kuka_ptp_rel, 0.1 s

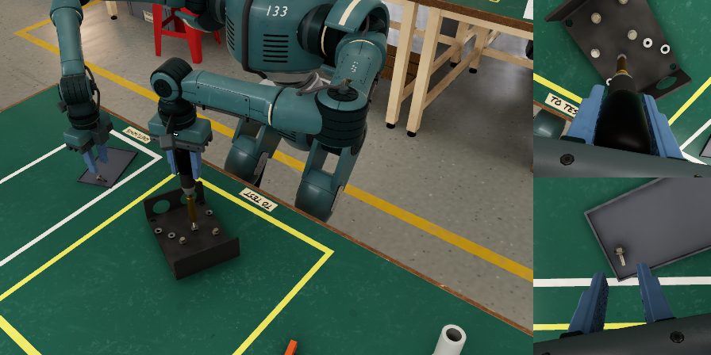R joints 102 48 -124 104 -88 64 131, 441 -245 64, -1 0 -100, -98 -21 1, 30. L joints 94 27 -89 102 -86 92 -85, 429 64 190, 0 0 -100, 33 -94 0, 36. Torso joints 352. Base. Camera 961 697 867, -59 -47 -65, -62 79 -1

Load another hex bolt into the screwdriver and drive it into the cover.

L: PTP_REL {A1 -0.23, A2 0.06, A3 -0.15, A4 0.03, A5 -0.25, A6 -0.21, A7 -0.04}
L: GRIP(0.0)
